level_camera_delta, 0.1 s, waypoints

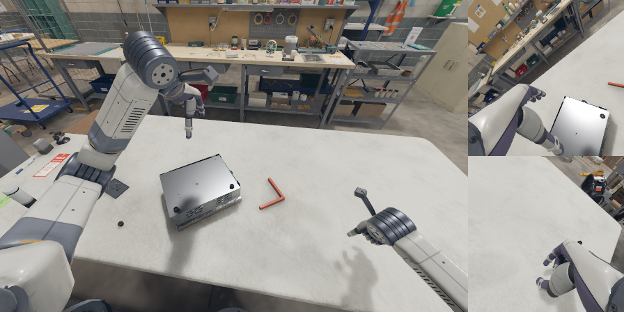R 437 627 251, -23 96 12, 94 20 26, 15, tips 15 26 124, 15 68 126, 6 44 74, -10 40 66, -22 39 59. L -117 286 440, 0 100 0, -15 0 -99, 96, tips 15 12 123, 21 -106 124, 4 -106 125, -13 -107 122, -28 -104 102. Base. Camera 1467, 0 69 72, 100 0 0

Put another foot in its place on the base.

R600510470491528491501t500500500i500501500m500500500r500500500l500500500 L500499500 B500501500
